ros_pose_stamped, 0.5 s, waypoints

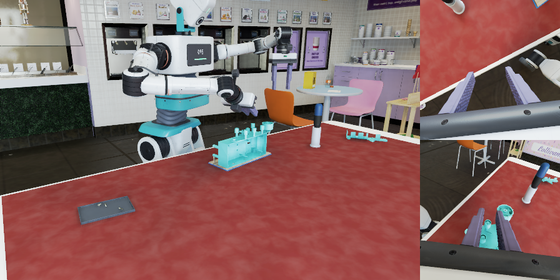R 451 -77 195, 2 86 -51, 100 -2 0, 25. L 450 280 259, 0 0 -100, -69 -72 0, 66. Base. Camera 960 -1222 462, -51 81 -30, 85 53 -1
right_pose: {position: {x: 0.4509, y: -0.0766, z: 0.1946}, orientation: {x: -0.619, y: -0.609, z: -0.354, w: 0.347}}
right_gripper: {position: 0.0251}
left_pose: {position: {x: 0.4502, y: 0.2798, z: 0.2590}, orientation: {x: -0.928, y: 0.372, z: -0.002, w: 0.000}}
left_gripper: {position: 0.0656}
base: {forward: 0.0000, left: 0.0000, turn_left: 0.000}

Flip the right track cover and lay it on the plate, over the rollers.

right_pose: {position: {x: 0.4487, y: -0.0847, z: 0.1944}, orientation: {x: -0.624, y: -0.604, z: -0.358, w: 0.345}}
left_pose: {position: {x: 0.4549, y: 0.2721, z: 0.2590}, orientation: {x: -0.925, y: 0.380, z: -0.002, w: 0.000}}
base: {forward: 0.0000, left: 0.0001, turn_left: -0.030}
